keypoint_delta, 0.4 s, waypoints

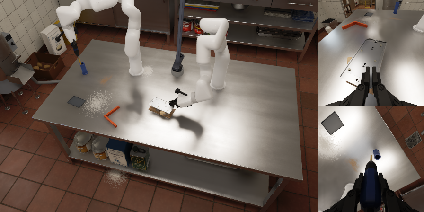R -666 1086 1550, 0 100 0, -54 0 84, 32. L 40 1316 1161, -87 47 16, 18 0 98, 6. Camera 2156, -3 76 65, 100 4 0

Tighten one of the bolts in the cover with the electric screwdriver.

R573476355483500528516500474 L500501501502500504500500495
